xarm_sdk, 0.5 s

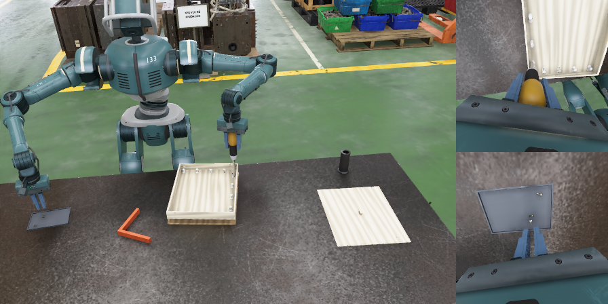R 477 -394 47, 0 -1 -100, 26 -96 1, 10. L 368 363 181, 1 -1 -100, -41 -91 0, 36. Base. Camera 1708 281 1035, -84 4 -55, 7 100 -4
right.set_servo_cartesian([477.1, -394.1, 47.4, 179.6, 0.1, 15.3])
right.set_gripper_position(74)
left.set_servo_cartesian([368.1, 363.0, 181.5, 179.8, -1.0, -24.4])
left.set_gripper_position(277)
base.move(0.0, 0.0, 0.0)

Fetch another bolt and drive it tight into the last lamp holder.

right.set_servo_cartesian([476.9, -394.2, 47.3, 179.6, 0.1, 15.3])
right.set_gripper_position(75)
left.set_servo_cartesian([367.8, 359.8, 182.5, 179.8, -1.0, -24.5])
left.set_gripper_position(1)
base.move(0.0, 0.1, 0.0)
